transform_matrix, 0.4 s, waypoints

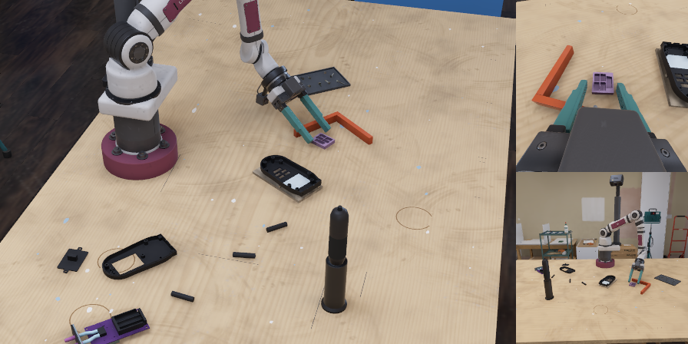R 374 169 23, 72 -39 -57, -49 -87 -3, 50. Camera 686 -1460 1160, -21 77 -60, 96 26 -1
matrix: 0.485 -0.491 0.724 0.374 -0.303 -0.870 -0.388 0.169 0.821 -0.031 -0.570 0.023; gripper: 0.050

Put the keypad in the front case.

matrix: 0.642 -0.511 0.571 0.377 -0.588 -0.807 -0.060 0.173 0.491 -0.297 -0.819 0.042
